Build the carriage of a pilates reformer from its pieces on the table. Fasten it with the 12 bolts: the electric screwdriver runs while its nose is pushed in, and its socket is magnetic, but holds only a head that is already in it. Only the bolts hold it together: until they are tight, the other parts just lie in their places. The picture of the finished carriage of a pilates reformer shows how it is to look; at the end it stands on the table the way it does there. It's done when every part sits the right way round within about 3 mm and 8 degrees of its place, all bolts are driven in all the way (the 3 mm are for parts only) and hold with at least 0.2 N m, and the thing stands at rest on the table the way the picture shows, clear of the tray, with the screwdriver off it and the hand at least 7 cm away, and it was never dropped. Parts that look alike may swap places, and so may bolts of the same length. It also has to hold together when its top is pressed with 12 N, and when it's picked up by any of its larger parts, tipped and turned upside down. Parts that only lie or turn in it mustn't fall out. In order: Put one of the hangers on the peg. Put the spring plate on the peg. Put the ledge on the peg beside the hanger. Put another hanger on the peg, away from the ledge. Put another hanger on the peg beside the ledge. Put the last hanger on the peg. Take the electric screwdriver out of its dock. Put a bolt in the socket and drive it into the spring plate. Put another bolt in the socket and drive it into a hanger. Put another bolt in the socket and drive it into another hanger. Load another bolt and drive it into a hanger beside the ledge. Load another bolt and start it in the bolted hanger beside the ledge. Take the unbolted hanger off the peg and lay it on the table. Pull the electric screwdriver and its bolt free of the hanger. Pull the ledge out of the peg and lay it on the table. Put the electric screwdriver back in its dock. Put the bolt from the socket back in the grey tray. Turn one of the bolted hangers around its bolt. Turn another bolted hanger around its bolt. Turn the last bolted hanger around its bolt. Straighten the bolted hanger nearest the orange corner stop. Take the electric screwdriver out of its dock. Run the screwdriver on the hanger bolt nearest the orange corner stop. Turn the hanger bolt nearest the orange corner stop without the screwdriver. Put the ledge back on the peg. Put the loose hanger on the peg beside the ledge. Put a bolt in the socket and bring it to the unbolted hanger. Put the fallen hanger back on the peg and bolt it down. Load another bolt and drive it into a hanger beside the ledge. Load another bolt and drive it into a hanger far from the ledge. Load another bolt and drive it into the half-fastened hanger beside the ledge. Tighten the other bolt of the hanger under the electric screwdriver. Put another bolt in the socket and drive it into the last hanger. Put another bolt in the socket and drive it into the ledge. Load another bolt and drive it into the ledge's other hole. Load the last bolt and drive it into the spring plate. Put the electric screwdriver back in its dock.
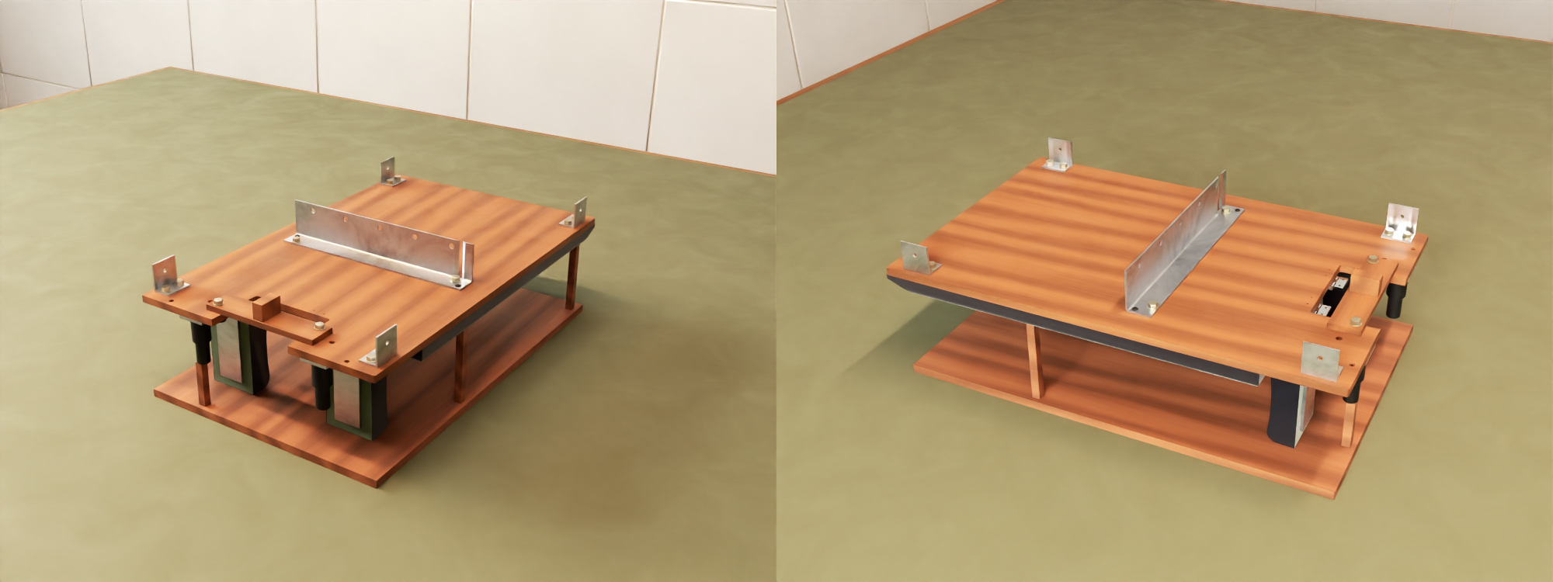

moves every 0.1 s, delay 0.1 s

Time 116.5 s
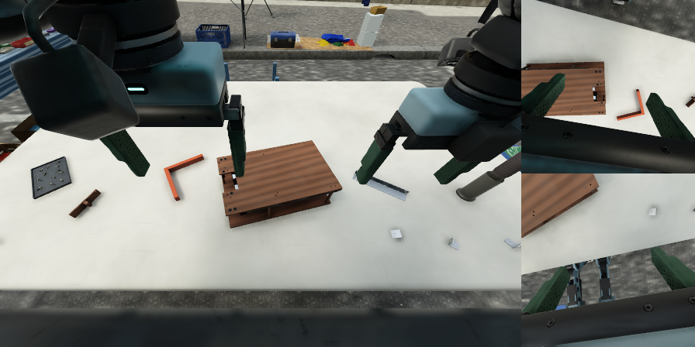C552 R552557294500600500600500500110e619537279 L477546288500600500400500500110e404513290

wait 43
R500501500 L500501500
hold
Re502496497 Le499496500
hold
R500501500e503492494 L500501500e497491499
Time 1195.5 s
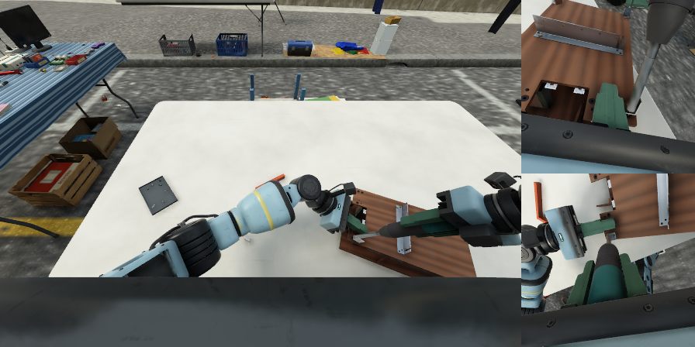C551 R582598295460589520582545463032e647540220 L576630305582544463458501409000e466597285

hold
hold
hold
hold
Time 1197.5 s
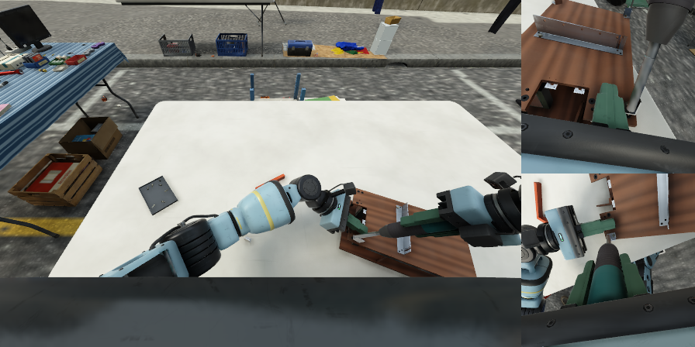C551 R582598295460589520582545463032e647540220 L576630305582544463458501409000e466597285

hold
hold
hold
hold
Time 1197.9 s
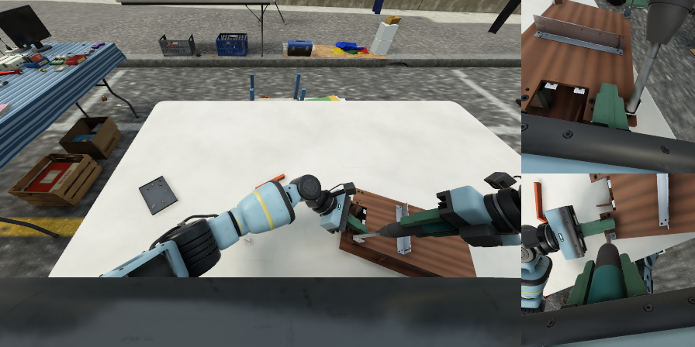C551 R582598295460589520582545463032e647540220 L576630305582544463458501409000e466597285

hold
hold
hold
hold
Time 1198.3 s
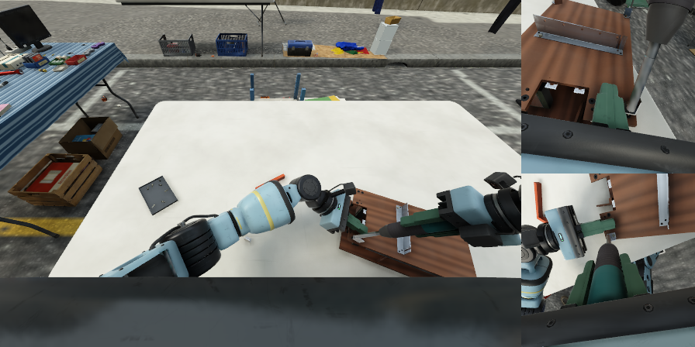C551 R582598295460589520582545463032e647540220 L576630305582544463458501409000e466597285

hold
hold
hold
hold
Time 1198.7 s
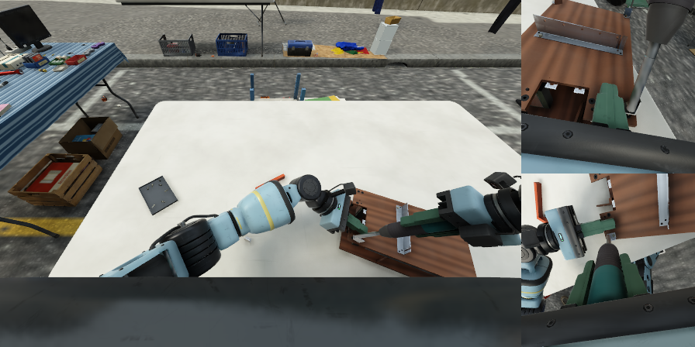C551 R582598295460589520582545463032e647540220 L576630305582544463458501409000e466597285

hold
hold
hold
hold
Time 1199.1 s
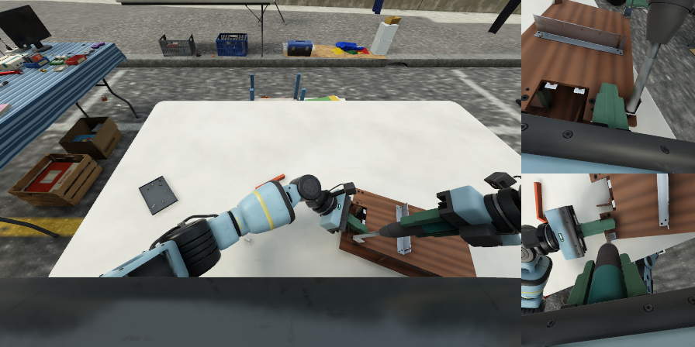C551 R582598295460589520582545463032e647540220 L576630305582544463458501409000e466597285

hold
hold
hold
hold
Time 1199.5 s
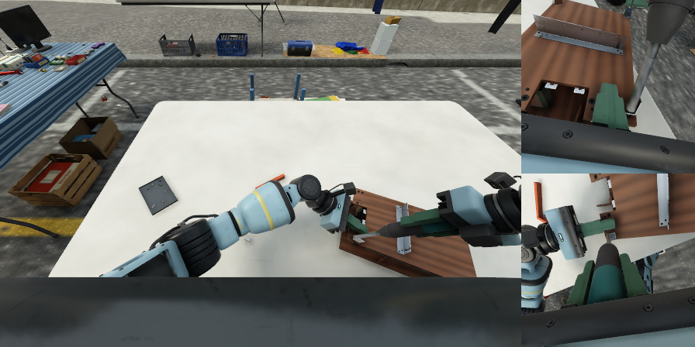C551 R582598295460589520582545463032e647540220 L576630305582544463458501409000e466597285

hold
hold
hold
hold
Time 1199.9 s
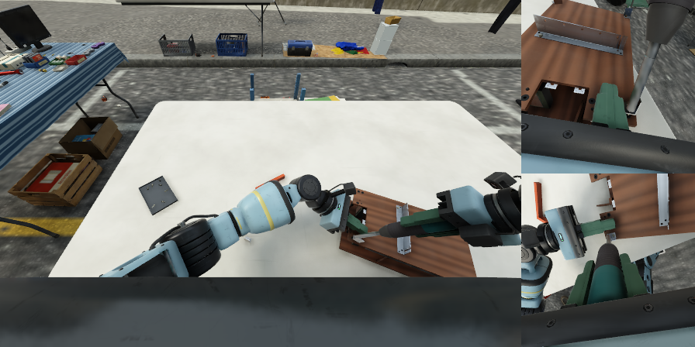C551 R582598295460589520582545463032e647540220 L576630305582544463458501409000e466597285

hold
hold
hold
hold
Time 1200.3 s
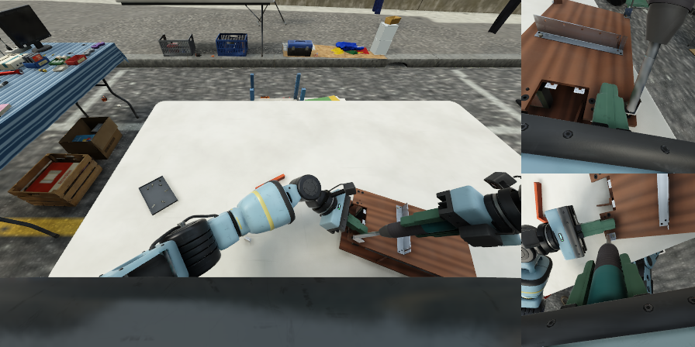C551 R582598295460589520582545463032e647540220 L576630305582544463458501409000e466597285

hold
hold
hold
hold
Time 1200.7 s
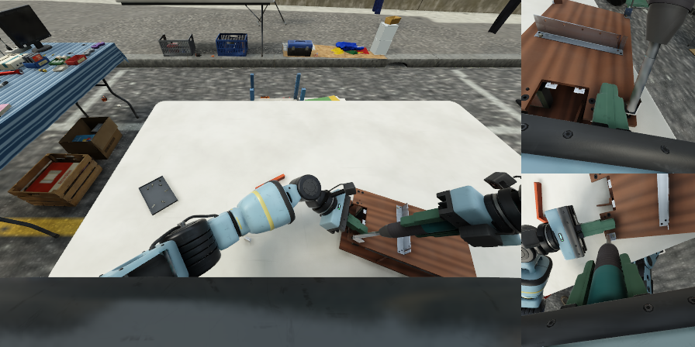C551 R582598295460589520582545463032e647540220 L576630305582544463458501409000e466597285

hold
hold
hold
hold
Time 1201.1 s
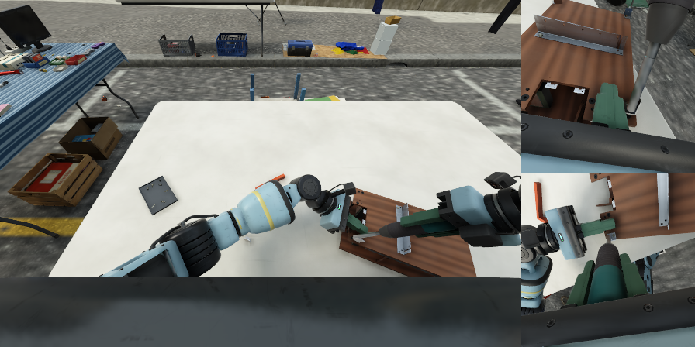C551 R582598295460589520581545463032e647540220 L576630305582544463458501409000e466597285

hold
hold
hold
R496497504501500502500 L497512500
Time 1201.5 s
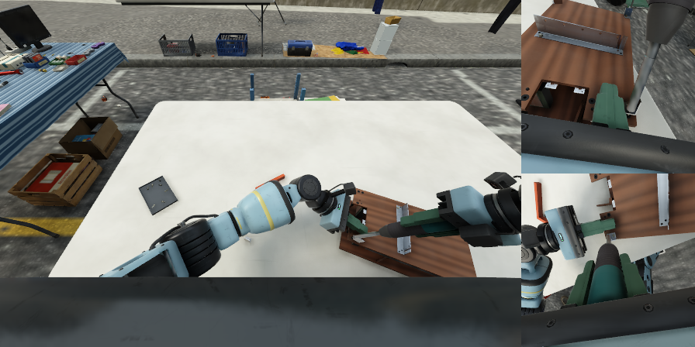C551 R582598295460589520582545463032e647540220 L576630305582544463458501409000e466597285

R494496505500500500500 L496510500
R493495505500500499500
R492495504500500499500
R492496504500500499500
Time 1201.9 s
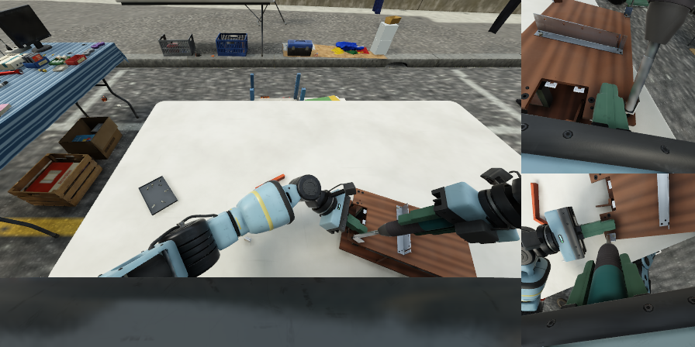C551 R580596295465592517584539462032e648541225 L576630305582545463458501409000e466597285

R493495505500500499500
hold
hold
hold
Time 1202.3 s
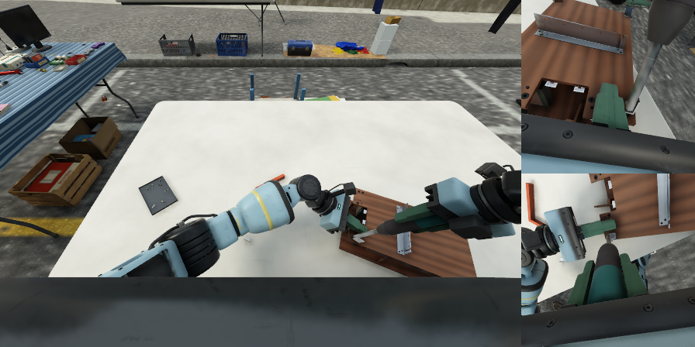C551 R580596296468593516585536462032e648541229 L576630305581545463458501409000e466597285

hold
hold
hold
hold
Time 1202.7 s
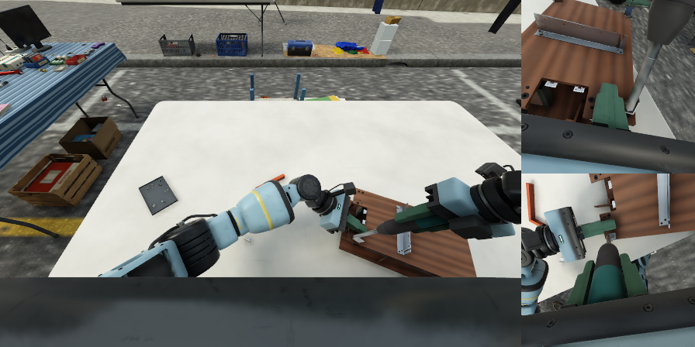C551 R580596296468593516585536462032e648541229 L576630305581545463458501409000e466597285

hold
hold
hold
hold
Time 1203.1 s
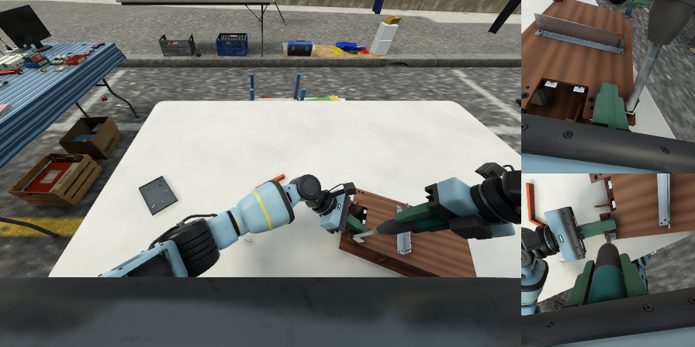C551 R580596296468593516585536462032e648541229 L576630305581545463458501409000e466597285

hold
hold
hold
hold
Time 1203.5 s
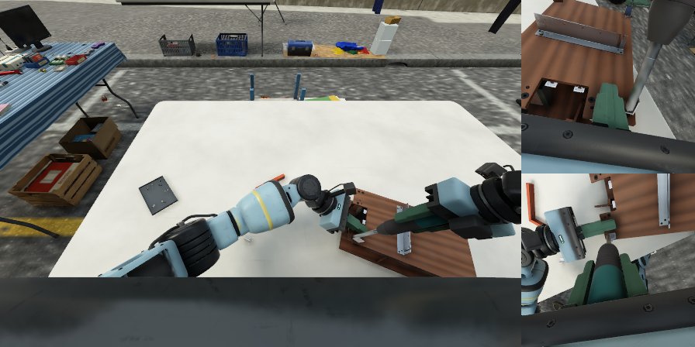C551 R580596296468593516585536462032e648541229 L576630305581545463458501409000e466597285

hold
hold
hold
R497498502501500502500
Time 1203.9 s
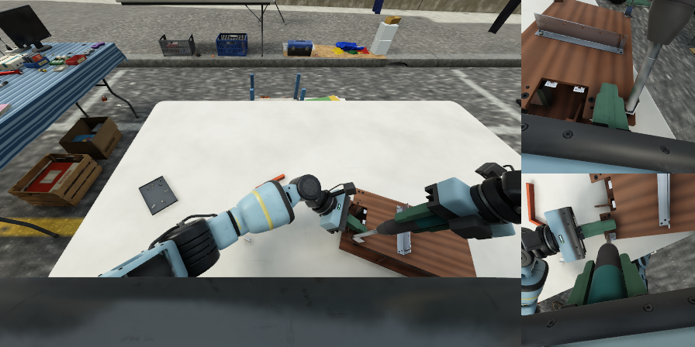C551 R580596296468593516585536462032e648542229 L576630305581545463458501409000e466597285

R495497503501500501500
R494497503500500500500
R493497504500499499500
R494497504500500498500
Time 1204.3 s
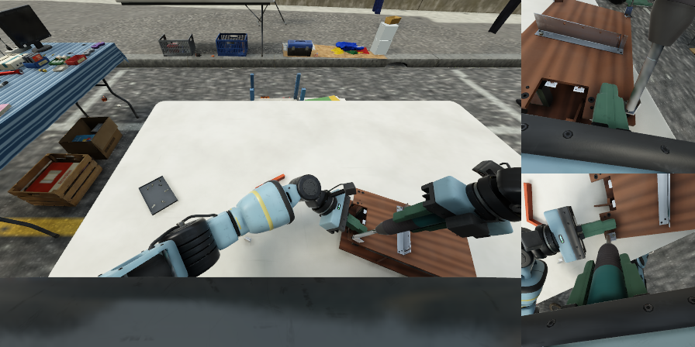C551 R578595297472595514587532461032e647542233 L576630305581545463458501409000e466597285

R493496504500500499500
R494496503500500499500
hold
R497498502
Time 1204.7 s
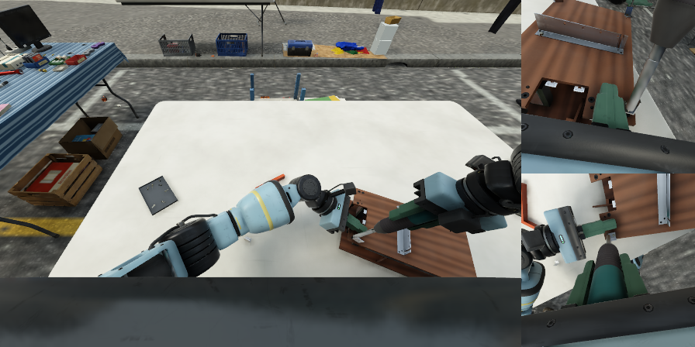C551 R577595297476596513588528461032e647543238 L576630305581545463458501409000e466597285

hold
hold
hold
hold
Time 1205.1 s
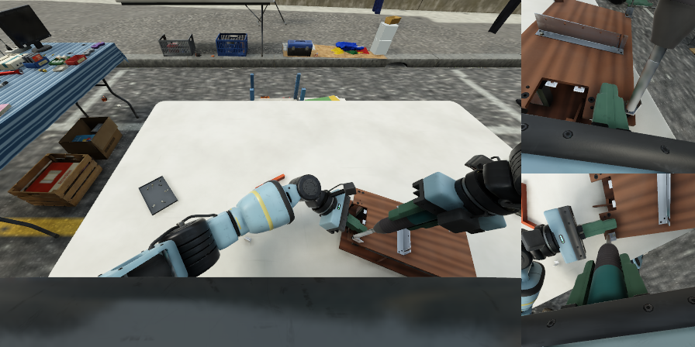C551 R577595297475596513588528461032e647543238 L576630305581545463458501409000e466597285

hold
R498498502501500502500
R497498503501500501500
R495497504500500499500
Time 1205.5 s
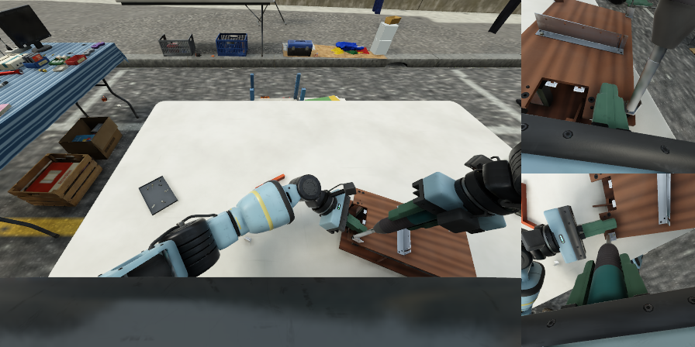C551 R576595297476596513588527461032e647544239 L576630305581545463458501409000e466597285

R494497504499500499500
R494497504499500498500
R493497504500500498500
R494497504500500499500
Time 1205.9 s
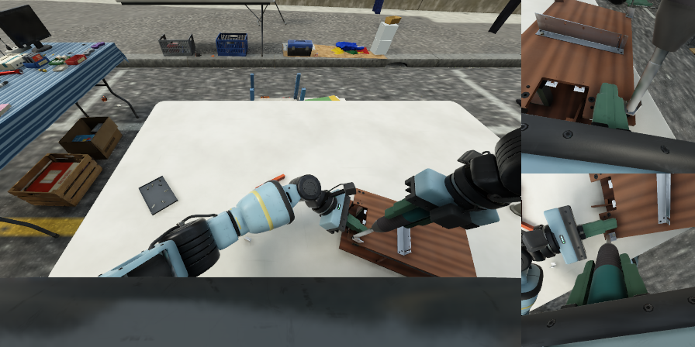C551 R574594298483598510589520460032e645545246 L576630305581545463458501409000e466597285

R495498503500500500500
R497498502
hold
hold
